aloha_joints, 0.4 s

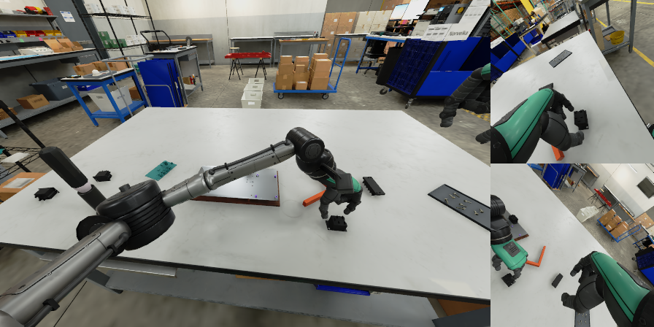R joints 123 82 -76 111 95 -84 16, 497 -333 289, 0 0 -100, 97 26 0, 24, tips 15 20 124, 15 74 125, 7 44 74, -10 40 66, -21 40 59. L joints 81 6 -68 85 74 -68 0, 468 -184 64, -16 -5 -99, -27 96 -1, 29, tips 15 -17 124, 15 -77 126, 6 -44 75, -10 -41 66, -21 -39 59. Torso joints 144. Base. Head 6 25. Camera 207 10 430, 76 10 -64, 11 -99 -3
[1.409, 0.104, -1.188, 1.490, 1.287, -1.193, -0.008, 0.30, 0.015, -0.017, 0.124, 0.015, -0.077, 0.126, 0.006, -0.044, 0.075, -0.010, -0.041, 0.066, -0.021, -0.039, 0.059, 2.153, 1.429, -1.319, 1.933, 1.650, -1.457, 0.281, 0.24, 0.015, 0.020, 0.124, 0.015, 0.074, 0.125, 0.007, 0.044, 0.074, -0.010, 0.040, 0.066, -0.021, 0.040, 0.059, 0.144, 0.000, 0.000, 0.000, 0.109, 0.433]

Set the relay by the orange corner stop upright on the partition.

[1.441, 0.065, -1.205, 1.451, 1.332, -1.215, -0.303, 0.30, 0.015, -0.016, 0.124, 0.015, -0.077, 0.126, 0.006, -0.043, 0.075, -0.010, -0.041, 0.066, -0.021, -0.039, 0.059, 2.153, 1.429, -1.319, 1.933, 1.650, -1.457, 0.281, 0.24, 0.015, 0.020, 0.124, 0.015, 0.074, 0.125, 0.007, 0.043, 0.073, -0.010, 0.040, 0.066, -0.022, 0.040, 0.059, 0.144, 0.000, 0.000, 0.000, 0.108, 0.433]
